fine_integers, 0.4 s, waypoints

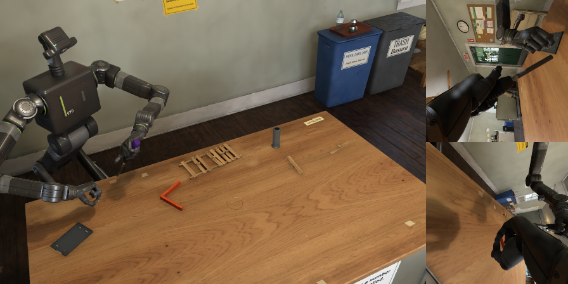R 454 -248 851, 45 30 -84, -33 93 15, 0, tips 18 40 106, 19 52 108, 6 45 63, -10 43 56, -22 42 51. L 575 -116 1024, 70 -44 -56, 29 89 -35, 0, tips 65 -96 79, 21 -30 74, 5 -27 63, -11 -25 60, -29 -45 74. Base. Camera 1565 -875 2001, -49 64 -59, 81 58 -5
45359,-24842,85119,-3825,25740,3194,0,1776,3976,10649,1913,5180,10835,641,4501,6310,-986,4316,5621,-2216,4162,5077,57495,-11561,102424,1441,22227,-5671,0,6452,-9637,7876,2091,-2979,7447,478,-2677,6348,-1092,-2534,5989,-2887,-4521,7421,0,0,0

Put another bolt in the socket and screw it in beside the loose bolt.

44987,-17528,86953,-6401,23229,4065,0,2110,5579,9643,2299,3580,9446,637,4506,6307,-993,4329,5610,-2192,4164,5067,57484,-11560,102495,1440,22265,-5659,0,6420,-9604,7981,2125,-2987,7168,506,-2852,6201,-1068,-2687,5762,-2887,-4511,7395,3,0,-2
